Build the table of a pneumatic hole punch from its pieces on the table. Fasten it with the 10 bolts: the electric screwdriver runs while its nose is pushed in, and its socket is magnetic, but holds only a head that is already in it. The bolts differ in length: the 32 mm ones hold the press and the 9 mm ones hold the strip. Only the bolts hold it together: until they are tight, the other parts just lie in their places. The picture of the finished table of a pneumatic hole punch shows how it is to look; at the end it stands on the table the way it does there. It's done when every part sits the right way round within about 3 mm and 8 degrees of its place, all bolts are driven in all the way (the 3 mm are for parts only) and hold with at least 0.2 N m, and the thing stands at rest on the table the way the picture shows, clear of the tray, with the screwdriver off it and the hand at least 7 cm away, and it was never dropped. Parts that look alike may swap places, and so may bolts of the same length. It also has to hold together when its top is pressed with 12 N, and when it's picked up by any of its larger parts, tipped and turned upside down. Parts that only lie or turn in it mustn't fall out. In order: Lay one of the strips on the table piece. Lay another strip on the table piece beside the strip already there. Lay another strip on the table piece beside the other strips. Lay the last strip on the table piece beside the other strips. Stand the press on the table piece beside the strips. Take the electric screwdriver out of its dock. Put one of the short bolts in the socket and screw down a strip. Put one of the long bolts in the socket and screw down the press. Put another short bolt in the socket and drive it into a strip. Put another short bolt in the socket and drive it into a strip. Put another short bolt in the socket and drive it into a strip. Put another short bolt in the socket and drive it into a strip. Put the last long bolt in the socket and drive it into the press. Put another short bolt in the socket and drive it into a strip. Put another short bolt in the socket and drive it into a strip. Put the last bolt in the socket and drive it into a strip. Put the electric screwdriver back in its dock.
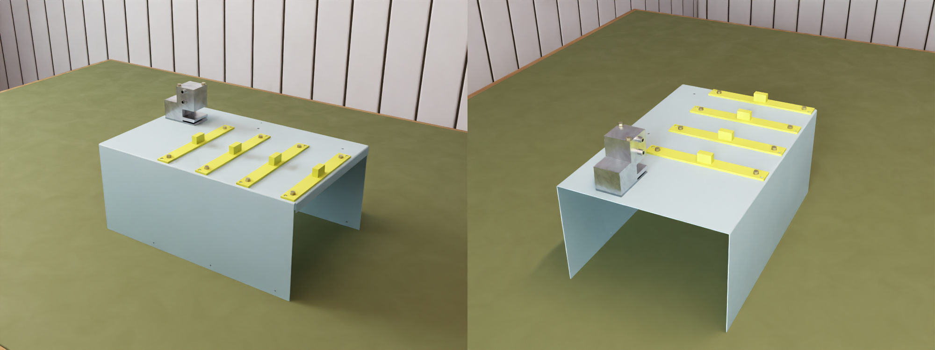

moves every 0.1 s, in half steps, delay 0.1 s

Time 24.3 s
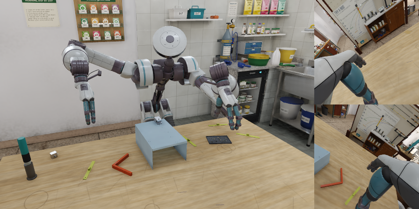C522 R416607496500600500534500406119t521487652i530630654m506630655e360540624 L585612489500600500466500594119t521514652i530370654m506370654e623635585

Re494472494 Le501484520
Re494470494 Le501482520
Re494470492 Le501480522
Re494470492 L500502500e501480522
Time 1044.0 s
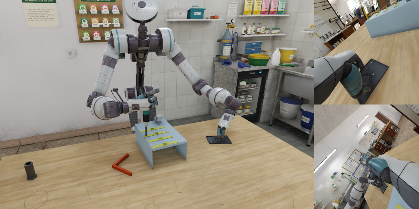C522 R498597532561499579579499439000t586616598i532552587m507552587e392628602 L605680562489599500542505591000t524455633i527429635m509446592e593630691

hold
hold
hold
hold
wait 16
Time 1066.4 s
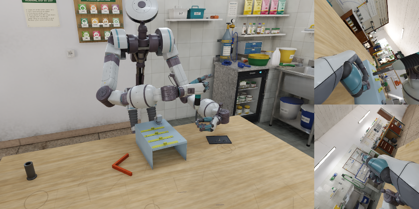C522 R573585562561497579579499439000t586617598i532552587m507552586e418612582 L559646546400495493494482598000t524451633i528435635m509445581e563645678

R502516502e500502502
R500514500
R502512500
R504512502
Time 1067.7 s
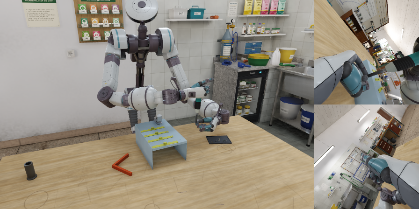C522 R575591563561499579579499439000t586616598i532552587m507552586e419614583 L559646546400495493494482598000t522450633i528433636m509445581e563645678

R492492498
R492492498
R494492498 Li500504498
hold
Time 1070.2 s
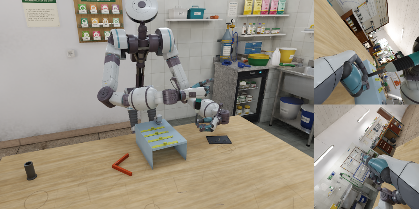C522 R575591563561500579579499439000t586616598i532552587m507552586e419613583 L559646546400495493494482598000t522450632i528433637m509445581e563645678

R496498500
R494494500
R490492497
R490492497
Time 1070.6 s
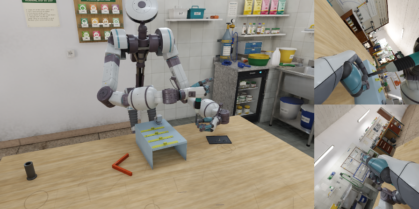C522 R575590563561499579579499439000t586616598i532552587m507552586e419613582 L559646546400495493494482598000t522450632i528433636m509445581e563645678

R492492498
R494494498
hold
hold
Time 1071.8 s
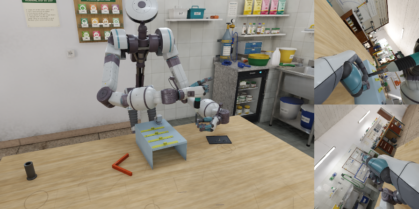C522 R573589562561497579579498439000t586616598i532552587m507552586e418614583 L559646546400495493494482598000t524450633i528434636m509445581e563645678

L500502500m500500502
L500508500i500503498m500500503
L500514502m500500503
L500516502t500499499
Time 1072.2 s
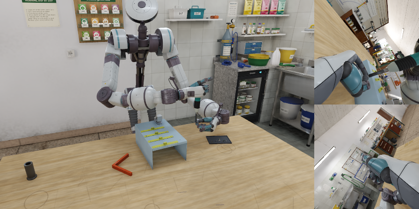C522 R573589562561497579579498439000t586616598i532552587m507552586e418614583 L559647546400495493494482598000t525451633i528435636m509445583e563645678

L500512500m500500502
L500508500
Li500501499m500500502
hold
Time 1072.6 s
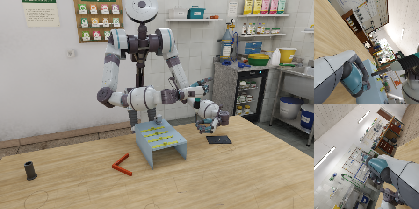C522 R573589562561497579579498439000t586616598i532552587m507552586e418614583 L559649546400495493494482598000t525451633i528435635m509445586e562645678

L500500500t500499500
hold
hold
hold
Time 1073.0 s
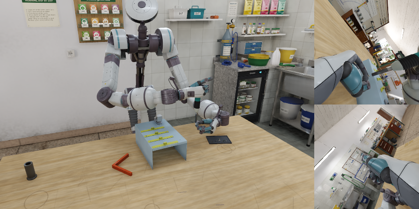C522 R573589562561497579579498439000t586616598i532552587m507552586e418614583 L559649546400495493494482598000t525451633i528435635m509445587e562645678

hold
hold
hold
hold
hold
hold
Lm500501501
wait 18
Lt499499500
hold
hold
hold
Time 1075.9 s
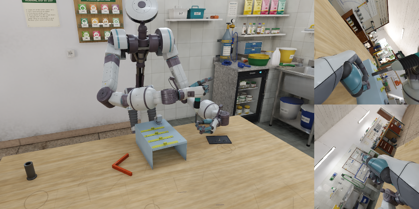C522 R573589562561497579579498439000t586616598i532552587m507552586e418614583 L559649546400495493494482598000t524450633i528435635m509446588e562645678

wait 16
Lt501499499
hold
hold
Lt500499500
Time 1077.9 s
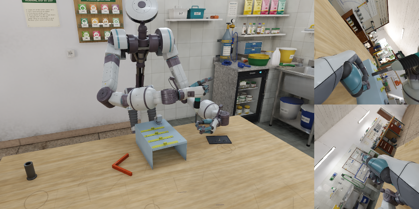C522 R573589562561497579579498439000t586616598i532552587m507552586e418614583 L559650546400495493494482598000t524451633i528435635m509446588e562645678

hold
hold
hold
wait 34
Li500501500
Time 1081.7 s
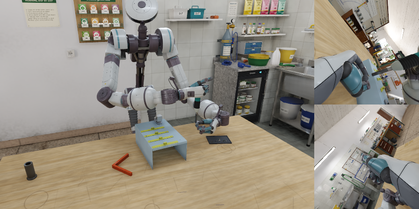C522 R573589562561497579579498439000t586616598i532552587m507552586e418614583 L560650546400495493494482598000t524450633i528435635m509446588e562645678

hold
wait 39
R500498500
R502496500
R502492500 L498500500
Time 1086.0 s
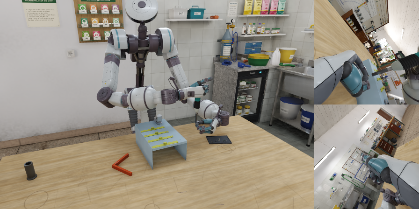C522 R573589562561497579579498439000t586616598i532552587m507552586e418614583 L559650546400495493494482598000t524451633i528435636m509446588e562645678

R500486500
R500476500 L498500502500500498500
R500468500498500502500 L502500502500502496500
R500462500e495474482 L506500502499504488500
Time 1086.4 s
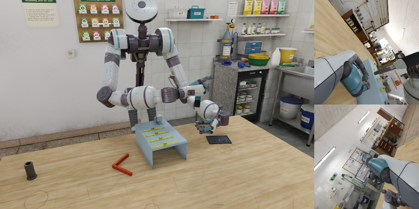C522 R573586562561497579579499439000t586616598i532552587m507552586e418613583 L559650546400496493494482598000t524451633i528435636m509446588e562645678

R500464502 L510500505497504480500
R500472502 L514500507496506470500
R502480502 L517502509494508460500
L521500509493510451500
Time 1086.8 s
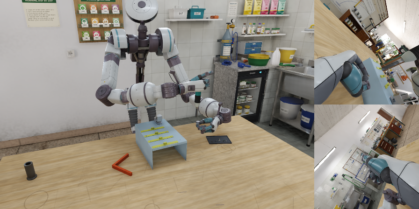C522 R573580562561497579579499439000t586616598i532552587m507552586e418610580 L561651547401511496495485599000t524451633i528435636m509446588e567643678

R500492500 L521502509491510445500
L519504511491510443500
L519504511491512443500
L519502511493512444500
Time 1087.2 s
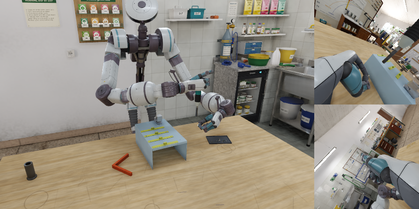C522 R574579562561497579579499439000t586616598i532552587m507552586e418609579 L566653549412547501497492600000t524450633i528435636m509446588e576639681

L519504511493512444500
L517504513491512445500
L515506513491512445500
L513506513491510443500
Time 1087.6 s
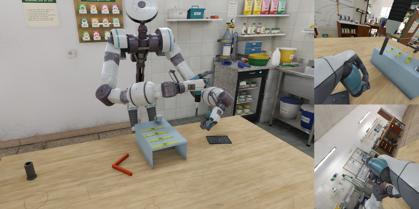C522 R574579562561497579579499439000t586616598i532552587m507552586e418609579 L571655551436577504504498600000t524450633i528435636m509446588e585634684

L513508511493510444500
L513508513493512446500
L513510513493514448500
L515510513491518453500
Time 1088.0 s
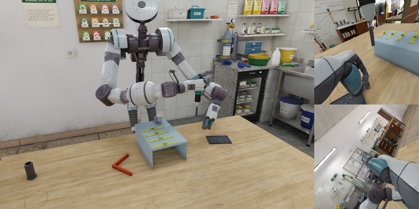C522 R573579562561497579579499439000t586616598i532552587m507552586e418609579 L575658554471596504511500599000t524450633i528435636m509446588e591631688

L517512513492524461500
L519512511494532472500
L523514511497540484500
L525514512498548494500
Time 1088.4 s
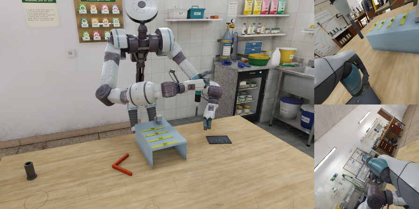C522 R573579562561497579579499439000t586616598i532552587m507552586e418609579 L580661556496600501530500596000t524450633i528435636m509446588e596627690

L527514512500554500500
L525514510502556504500
R500498500 L523514509504556504500
L521516509504558506500
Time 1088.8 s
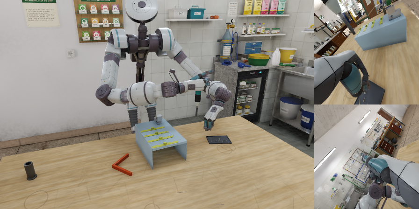C522 R574579562561497579579499439000t586616598i532552587m507552586e418609579 L585664558498600502562500578000t524450633i528435636m509446588e601621687

R500498500 L518518507504558506500
L516522505504558506500
L512526503504556504500
L510528503504556504500
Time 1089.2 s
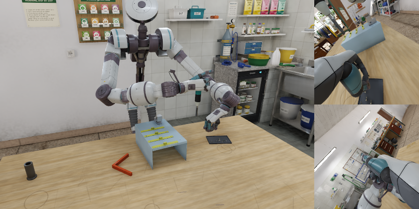C522 R574579562561497579579499439000t586616598i532552587m507552586e418609579 L589668560496600505588501547000t524450633i528435636m509446588e602617678

L508528502504558504500
L506528502504556504500
L506528502504554502500
L506528502504546502500
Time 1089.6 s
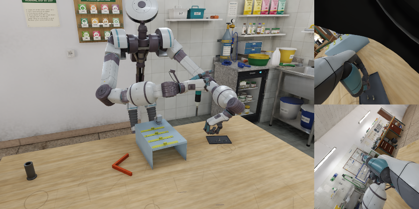C522 R574579562561497579579499439000t586616598i532552587m507552586e418609579 L590674561496600507599504510000t524450633i528435636m509446588e599613664

L504526502504538502500
L500526502504528500500
L500522500502518500500
L500518500
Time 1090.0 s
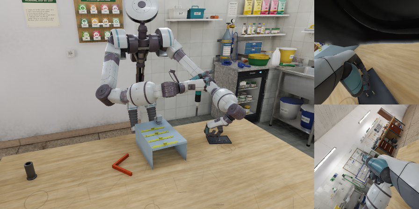C522 R574579562561497579579499439000t586616598i532552587m507552586e418609579 L591680561496599510599505486000t524450633i528435636m509446588e595609654

L502510502500504498500
L500506502t501499499
L500502502
hold
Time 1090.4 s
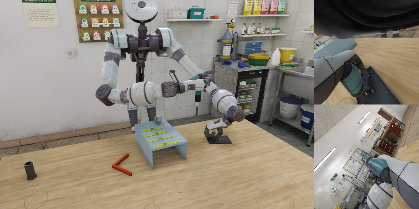C522 R574579562561497579579499439000t586616598i532552587m507552586e418609579 L591682561497599510598504483000t524450633i528435635m509446588e594609652

hold
hold
L500500500
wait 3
L498500500
L498504500
L500506500
L500506500t500499499
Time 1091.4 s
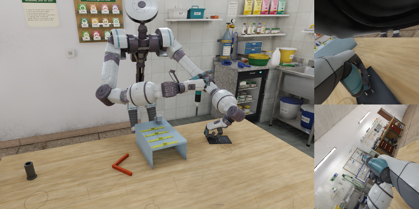C522 R574579562561497579579499439000t586616598i532552587m507552586e418609579 L591682562497599510598504483000t525450633i528435635m509446588e594609652

L500504500
L498502500
hold
hold
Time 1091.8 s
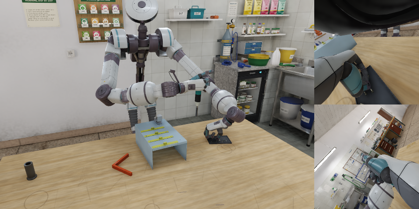C522 R574579562561497579579499439000t586616598i532552587m507552586e418609579 L591684562497599510598504483000t525451633i528435635m509446588e594609651

hold
L500500500
hold
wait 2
Lt500499500
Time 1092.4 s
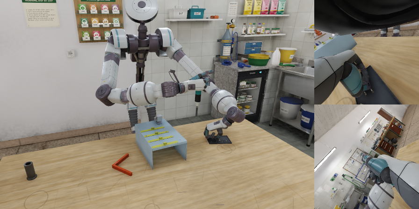C522 R574579562561497579579499439000t586616598i532552587m507552586e418609579 L591683562497599510598504483000t525451633i528435635m509446588e594609651

Lt500501500i500499500
hold
Lt500502500i500498500
Lt500505500i499494500m500500503
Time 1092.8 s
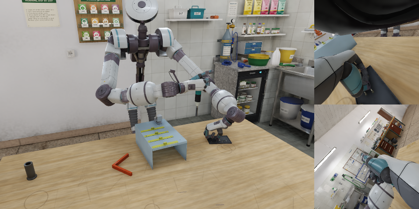C522 R574579562561497579579499439000t586616598i532552587m507552586e418609579 L591684562497599510598504483000t524451633i528434635m509446588e594609651

Li499494500m500500504
hold
hold
hold
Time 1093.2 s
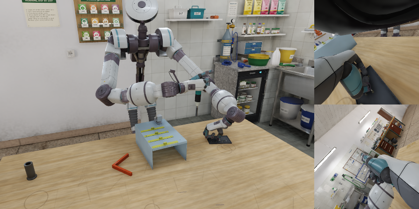C522 R574579562561497579579499439000t586616598i532552587m507552586e418609579 L591683562497599510598504483000t524456633i527428635m509446592e594609651

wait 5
L500496500
L500494498t500499500i500501500m499500501
L498488492
L497482484
L495478476
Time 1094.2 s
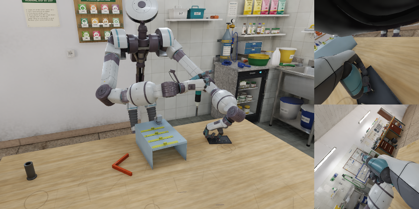C522 R574579562561497579579499439000t586616598i532552587m507552586e418609579 L591682561497599510598504483000t524455633i527429635m508446592e594609651

L494478470
L496482470
L496486474
L497492484
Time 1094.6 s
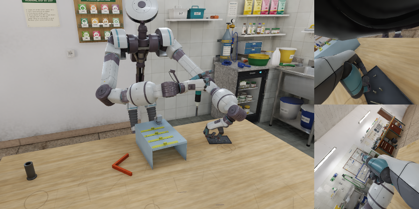C522 R574579562561497579579499439000t586616598i532552587m507552586e418609579 L590678555497599510598505483000t524455633i527429635m508446592e591606645

L498494492
hold
hold
L500500500
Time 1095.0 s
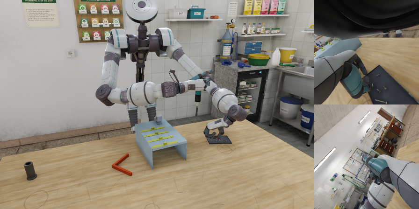C522 R574579562561497579579499439000t586616598i532552587m507552586e418609579 L590677553497599510598504483000t524455633i527429635m508446592e590604643

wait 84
L500498500500498500500
L500498500500496500500
L502498502500490500500
L504500502500482500500
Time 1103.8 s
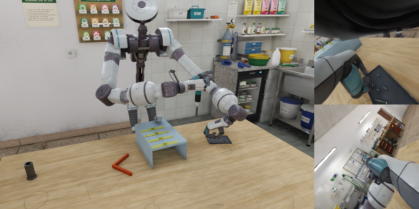C522 R574579562561497579579499439000t586616598i532552587m507552586e418609579 L590677553497599510599504484000t524455633i527429635m508446592e591605643

L506500504498472498500
L506498504498462498500
L508496506498454498500
L510496507496448498500
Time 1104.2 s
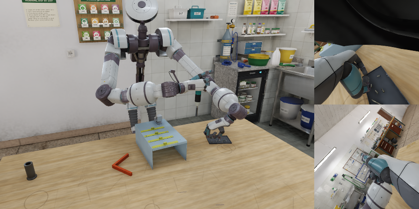C522 R574579562561497579579499439000t586616598i532552587m507552586e418609579 L591677553497600509600503502000t524455633i527429635m508446592e593608650

L512496507496444498500
L512498507496442498500
L512496507496442496500e523526584
L510498507496442496500
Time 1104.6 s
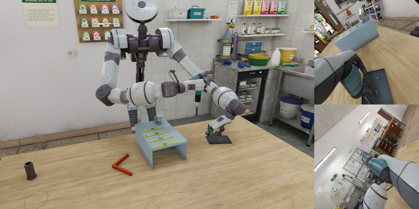C522 R574579562561497579579499439000t586616598i532552587m507552586e418609579 L593676554496600507592501539000t524455633i527429635m508446592e598615664

L510496507494442496500
L508496506494444498500
L508496508496444498500
L510496509496442498500
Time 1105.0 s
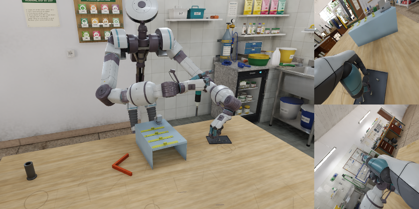C522 R574579562561497579579499439000t586616598i532552587m507552586e418609579 L595676555497600504570499572000t524455633i527429635m508446592e601619679

L510498507496442496500
L512498507496444496500
L512498507496444496500
L512502507496442496500
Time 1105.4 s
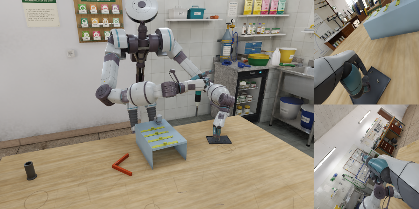C522 R574579562561497579579499439000t586616598i532552587m507552586e418609579 L597675556498600501536499593000t524455633i527429635m508446592e601623691

L514506507496442498500
L514510509496444498500
L517514511496444498500
L517514511496442498500
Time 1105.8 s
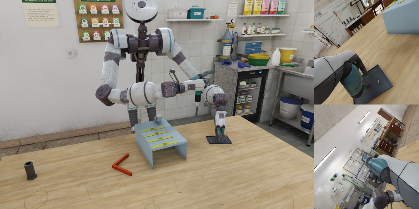C522 R574579562561497579579499439000t586616598i532552587m507552586e418609579 L601676558499600499497501600000t524455633i527429635m508446592e596629698

L517514511496442498500
L516512509496446498500
L516512509498452498500
L514510507498460498500
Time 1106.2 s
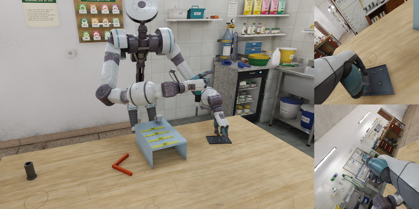C522 R574579562561497579579499439000t586616598i532552587m507552586e418609579 L604678560499600496460504591000t524455633i527429635m508446592e586637700

L510508505498472496500
L504506502500482496500
L502502500500490498500
L500500500
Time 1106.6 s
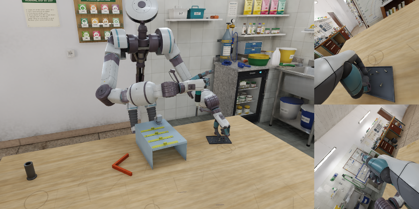C522 R574579562561497579579499439000t586616598i532552587m507552586e418609579 L607680561501600494440505580000t524455633i527429635m508446592e579641699

hold
hold
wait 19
L498500498
L494500496
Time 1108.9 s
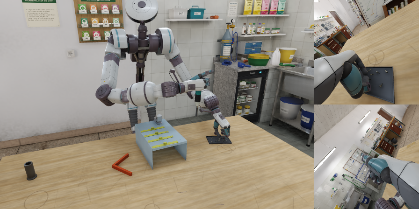C522 R574579562561497579579499439000t586616598i532552587m507552586e418609579 L607680561502600495440505580000t524455633i527429635m508446592e578641699

L490504493
L489506489
L489508487
L487508485
